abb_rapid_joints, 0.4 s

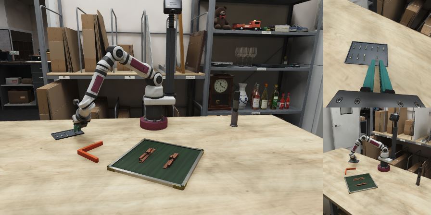R joints 51 55 96 -77 64 -54, 122 -424 794, -60 -38 -70, -53 85 0, 11. Camera 1264 -126 1212, -96 13 -25, 13 99 2
MoveAbsJ [51.1,55.4,95.5,-76.9,64.2,-53.8], vmax, fine, tool0;
g_MoveTo 11.0;

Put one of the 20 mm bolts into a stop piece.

MoveAbsJ [54.0,58.2,92.9,-77.0,63.6,-53.3], vmax, fine, tool0;
